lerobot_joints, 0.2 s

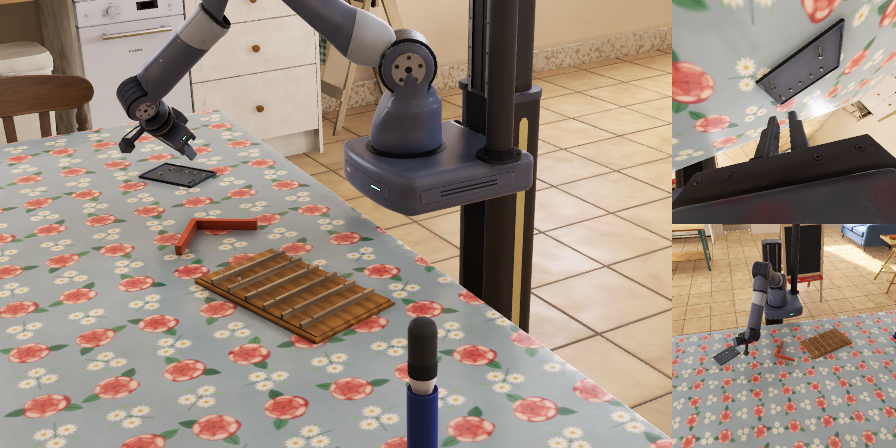R joints 24 61 73 -40 74 -21, 424 -316 81, -52 -45 -72, 40 -88 26, 16. Torso joints 499. Base. Camera 1001 1652 773, -39 -83 -40, -90 44 -3
{"j1.pos": 24.2, "j2.pos": 61.0, "j3.pos": 72.5, "j4.pos": -40.5, "j5.pos": 73.6, "j6.pos": -21.4, "grip.pos": 15, "t1.pos": 499.0, "forward.pos": 0.0, "left.pos": 0.0, "turn_left.pos": 0.0}

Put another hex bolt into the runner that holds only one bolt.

{"j1.pos": 28.9, "j2.pos": 63.6, "j3.pos": 65.3, "j4.pos": -41.1, "j5.pos": 74.4, "j6.pos": -37.5, "grip.pos": 15, "t1.pos": 499.0, "forward.pos": 0.0, "left.pos": 0.0, "turn_left.pos": 0.0}
